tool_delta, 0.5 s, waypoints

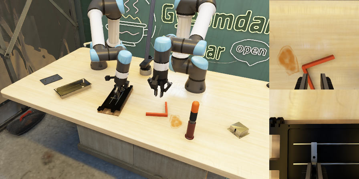R -109 727 1066, -20 98 6, 29 0 96, 7. L 129 610 919, 0 100 0, -90 0 43, 21. Camera 811, 0 54 84, 100 0 0

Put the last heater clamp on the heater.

R498499515500500499493 L500500500
